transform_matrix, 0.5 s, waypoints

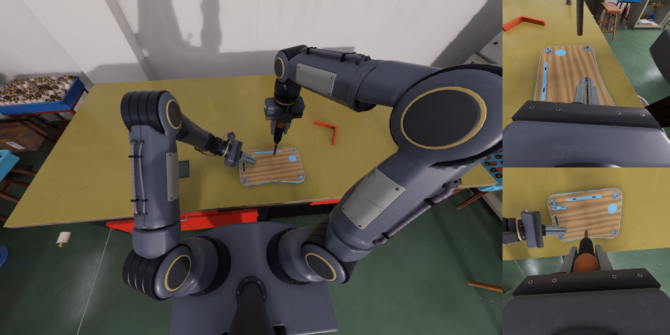R 443 -140 278, 0 0 -100, 0 -100 0, 34. L 442 -51 91, -21 -86 -47, -97 23 1, 3. Base. Camera 41 -6 718, 51 -5 -86, -9 -100 0
right matrix: 1.000 -0.003 -0.002 0.443 -0.003 -1.000 0.002 -0.140 -0.002 -0.002 -1.000 0.278; gripper: 0.034
left matrix: -0.103 -0.972 -0.210 0.442 -0.458 0.234 -0.858 -0.051 0.883 0.007 -0.470 0.091; gripper: 0.003
base: 0.000 0.000 0.000

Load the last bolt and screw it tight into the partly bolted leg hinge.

right matrix: 1.000 -0.003 -0.001 0.442 -0.003 -1.000 0.002 -0.140 -0.001 -0.002 -1.000 0.279; gripper: 0.024
left matrix: 0.006 -1.000 -0.008 0.439 -0.100 0.008 -0.995 -0.119 0.995 0.007 -0.100 0.102; gripper: 0.005
